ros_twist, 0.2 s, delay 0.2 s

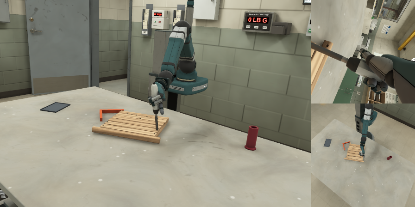R 284 -713 147, -28 -85 -44, 91 -39 16, 0, tips 65 96 79, 21 32 68, 4 34 60. Base. Camera 977 -1580 501, -57 77 -29, 79 60 6

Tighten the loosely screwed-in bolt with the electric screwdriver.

twist: {linear: {x: -0.063, y: -0.033, z: -0.049}, angular: {x: 0.45, y: -0.42, z: -0.29}}
gripper: {position: 0.000}
thumb: {thumb_x: 0.000, thumb_y: 0.000, thumb_z: 0.000}
index: {index_x: 0.000, index_y: 0.000, index_z: 0.000}
middle: {middle_x: 0.000, middle_y: 0.000, middle_z: 0.000}
cmd_vel: {linear: {x: 0.000, y: 0.000}, angular: {z: 0.00}}
